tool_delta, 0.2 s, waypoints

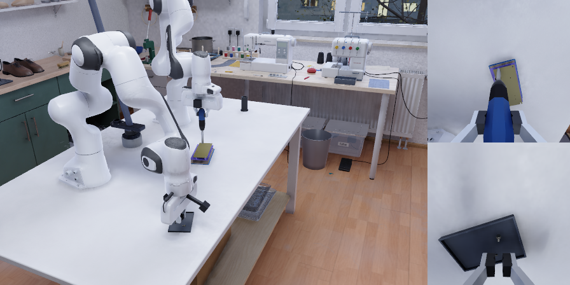R -132 788 1113, 0 100 0, -39 0 -92, 9. L -71 642 1726, -2 100 -2, 91 1 -42, 28. Camera 1587, -1 42 91, 100 2 0

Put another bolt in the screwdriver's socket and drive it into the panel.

R500500514500500502501 L494509501507504500472
